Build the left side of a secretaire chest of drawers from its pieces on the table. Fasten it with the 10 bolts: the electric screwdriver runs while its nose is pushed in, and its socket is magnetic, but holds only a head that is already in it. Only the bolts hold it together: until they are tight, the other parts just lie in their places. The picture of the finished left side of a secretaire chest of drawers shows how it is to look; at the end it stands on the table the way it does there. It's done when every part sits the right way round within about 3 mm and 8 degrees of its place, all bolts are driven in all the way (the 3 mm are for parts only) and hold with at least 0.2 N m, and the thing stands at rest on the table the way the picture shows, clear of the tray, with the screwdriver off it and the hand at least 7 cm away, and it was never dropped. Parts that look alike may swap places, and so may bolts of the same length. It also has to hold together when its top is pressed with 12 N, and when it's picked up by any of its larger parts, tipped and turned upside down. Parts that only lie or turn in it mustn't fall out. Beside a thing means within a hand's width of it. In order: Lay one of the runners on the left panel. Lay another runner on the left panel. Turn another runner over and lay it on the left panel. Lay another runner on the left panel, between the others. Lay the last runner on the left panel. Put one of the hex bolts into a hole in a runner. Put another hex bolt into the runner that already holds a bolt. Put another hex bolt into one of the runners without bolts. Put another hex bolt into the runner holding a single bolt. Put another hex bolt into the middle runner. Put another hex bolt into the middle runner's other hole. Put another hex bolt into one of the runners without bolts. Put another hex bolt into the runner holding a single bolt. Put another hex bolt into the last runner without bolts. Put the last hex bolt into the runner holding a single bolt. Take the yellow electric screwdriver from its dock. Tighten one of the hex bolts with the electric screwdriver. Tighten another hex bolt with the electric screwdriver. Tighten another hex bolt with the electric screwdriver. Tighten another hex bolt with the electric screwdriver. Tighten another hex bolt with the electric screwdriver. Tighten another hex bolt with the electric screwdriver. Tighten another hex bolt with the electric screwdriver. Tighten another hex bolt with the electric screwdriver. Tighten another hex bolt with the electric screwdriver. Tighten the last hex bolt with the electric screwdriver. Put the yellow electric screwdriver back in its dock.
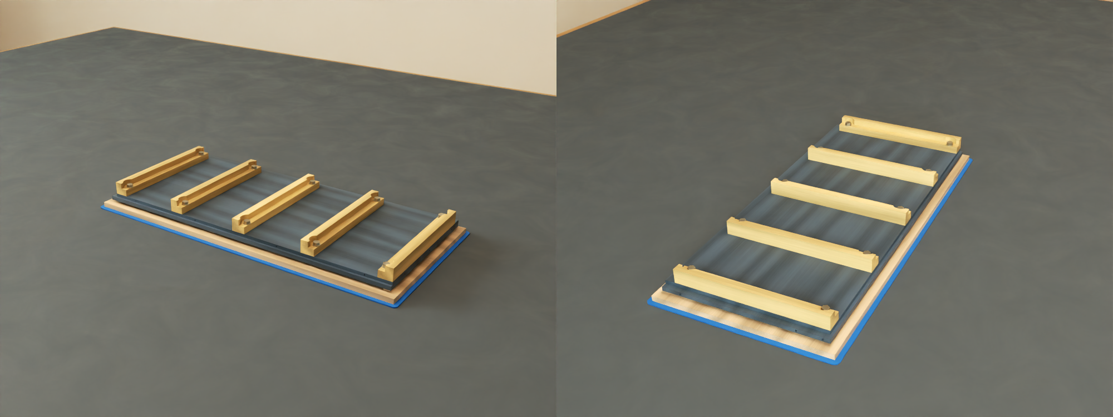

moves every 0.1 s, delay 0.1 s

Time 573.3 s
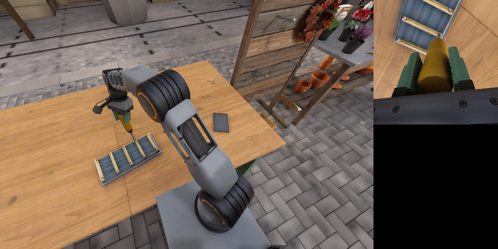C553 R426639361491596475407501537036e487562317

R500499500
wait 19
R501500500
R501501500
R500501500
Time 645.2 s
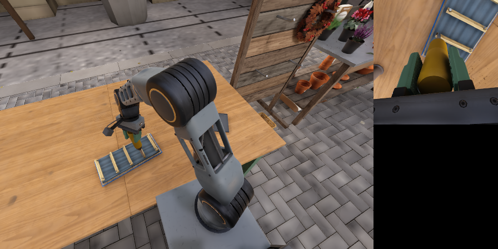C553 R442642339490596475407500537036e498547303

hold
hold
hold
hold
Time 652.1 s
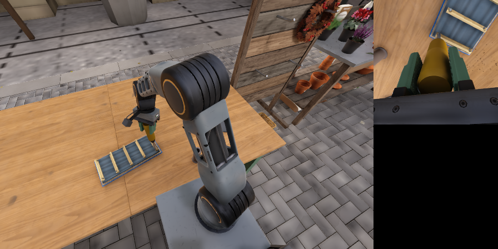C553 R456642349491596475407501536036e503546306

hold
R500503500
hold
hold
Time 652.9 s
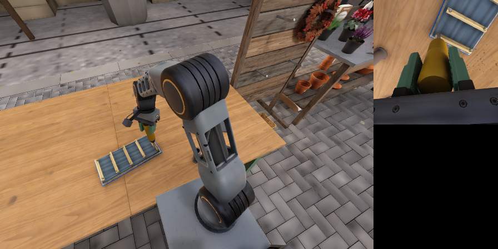C553 R456642349491596475407501536036e503546306

hold
hold
R500503499
hold
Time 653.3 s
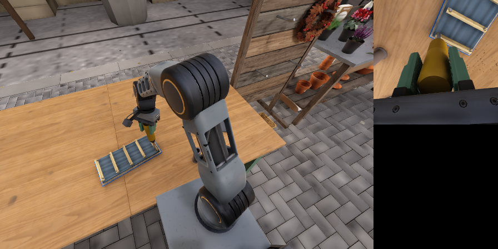C553 R456642349491596475407501536036e503546306

R500503500
hold
hold
hold
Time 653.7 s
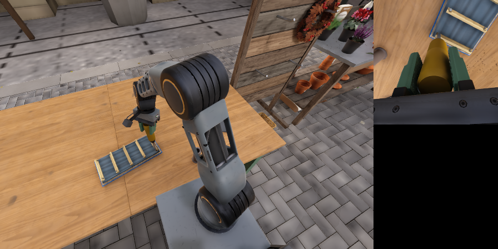C553 R456642349491596475407501536036e503546306

hold
R500503500
hold
R500503500
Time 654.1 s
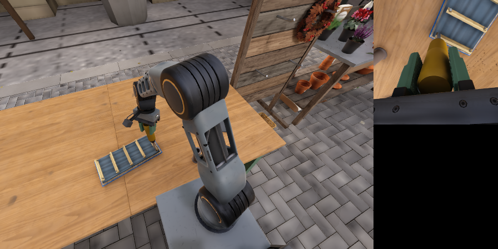C553 R456643349491596475407501536036e503546306

hold
hold
hold
R500503500
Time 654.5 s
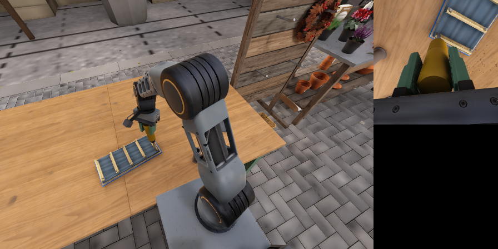C553 R456643349491596475406501535036e503546306

hold
hold
hold
hold
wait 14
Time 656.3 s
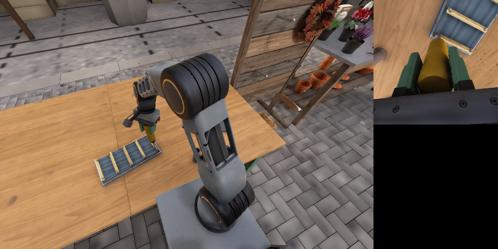C553 R456643349491596475407501536036e503546306

hold
hold
hold
hold
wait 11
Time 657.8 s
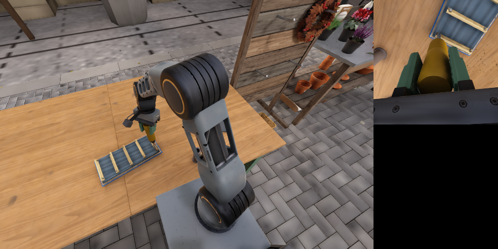C553 R456643349491596475407501536036e503546306

hold
hold
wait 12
R500499500
R500493499
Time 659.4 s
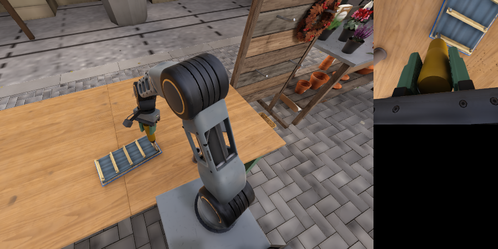C553 R456643349491596475407501536036e503546306

R503485500
R508476501
R519473502
R532477502
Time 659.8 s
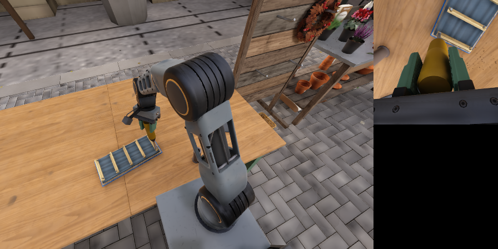C553 R458637349491596475407501536036e506544303

R542481501
R546481499
R547481496
R548481493500500500500
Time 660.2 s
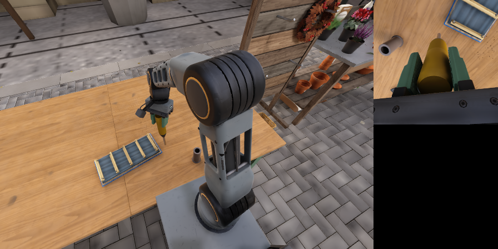C553 R474629349491596475407500536036e515540296

R547481490
R547481488
R545481485
R544480482
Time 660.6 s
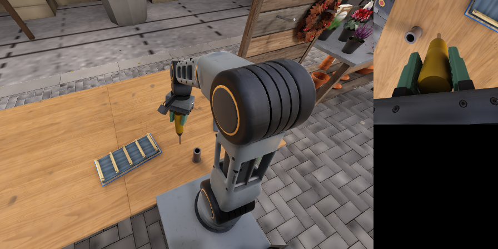C553 R494621345490596475407500536036e524537285

R539483481
R529492484
R518503489
R508512495
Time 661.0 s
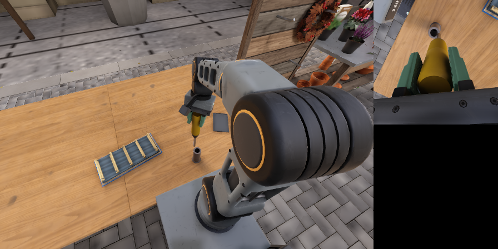C553 R510615338490596476407500536036e527536273

R503516499
R501518501
R500516501
R500512500
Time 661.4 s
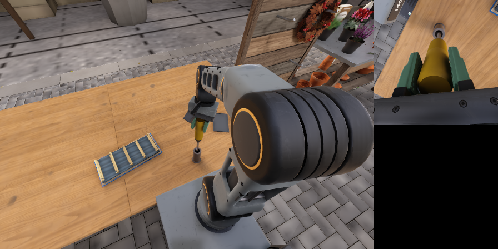C553 R512621337491596475407500536036e527536274

R500506499
hold
R500499500
hold
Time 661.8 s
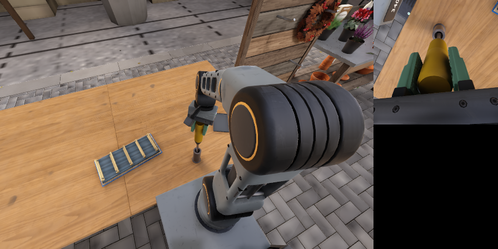C553 R512625337491596475407500536036e527536276

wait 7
R500500500
R501502500
R501506500
R501512500500501500500
R501518501
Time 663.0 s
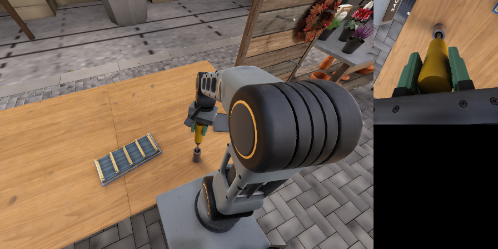C553 R512627337491596475407500536036e527536277

R501525500
R500528500
R500528500
R500522500
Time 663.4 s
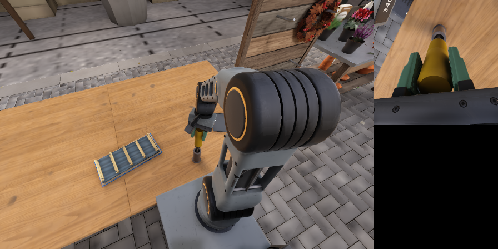C553 R512637337490596475407500537036e526536283

R500516500
R500510500
R500506500
hold
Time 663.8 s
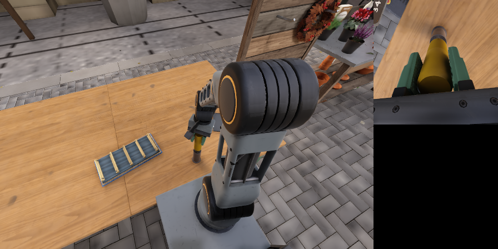C553 R512645337490596475407500537036e525537290

R500500500
R500500500500500500524
hold
hold
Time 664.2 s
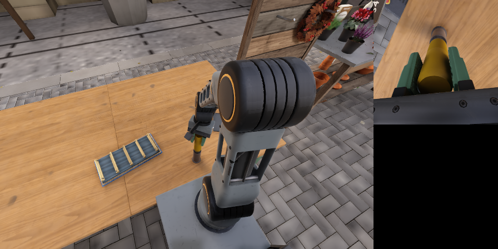C553 R512646337490596475407500537036e525537290

hold
hold
hold
hold
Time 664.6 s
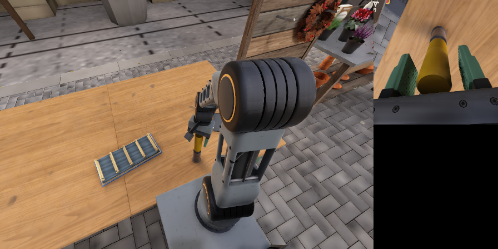C553 R512646337490596475407500537060e525537290

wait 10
R500493500
R501484499
R504472500500501500500
R509462501500503500500
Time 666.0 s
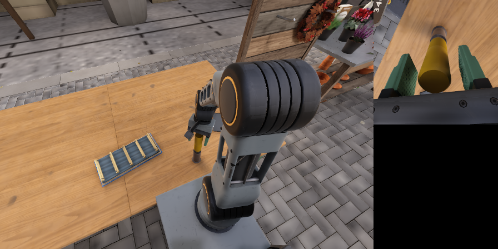C553 R512643337490596475407500537060e525537287

R519462501500508500500
R530471501500514500500
R539487502500518500500
R542501503499519500500
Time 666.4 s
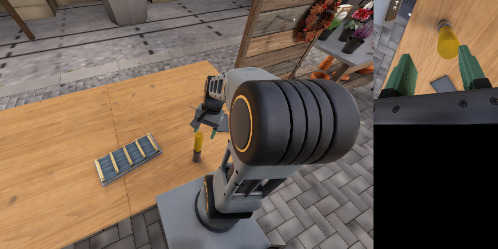C553 R520628337487597477412500547060e527536277

R533508502499515500500
R523510502500510499500
R512507500
R504503500
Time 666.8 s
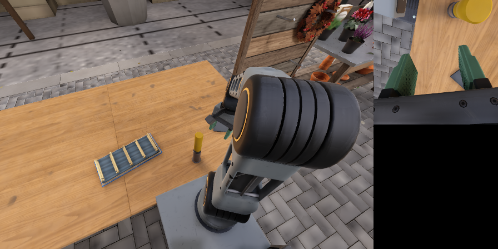C553 R534630338482596480424499565060e528536278

R500500500500500500500
R500500500
hold
hold
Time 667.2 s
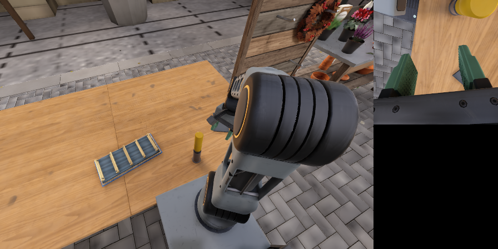C553 R535631338482596480425500566060e528536279

hold
hold
hold
hold
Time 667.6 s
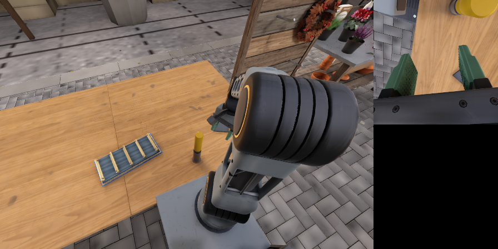C553 R535631338482596480425500566060e528536279

done
